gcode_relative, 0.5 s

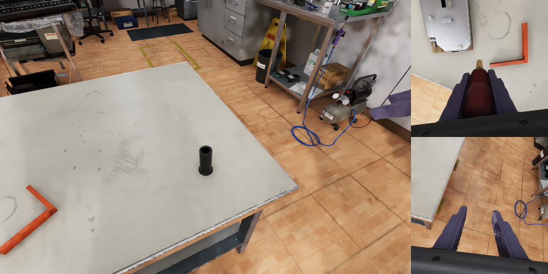R 514 -366 1049, 64 17 -74, 52 -81 26, 46. L 264 547 980, 0 -1 -100, 87 -49 0, 32. Base. Camera 152 4 1300, 71 3 -70, 4 -100 0

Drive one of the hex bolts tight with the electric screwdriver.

T1 G91 G1 X-0.1 Y0.4 Z-0.1
T2 G91 G1 X-27.5 Y52.4 Z-28.1 A0.0 B0.1 C10.2 S0.0
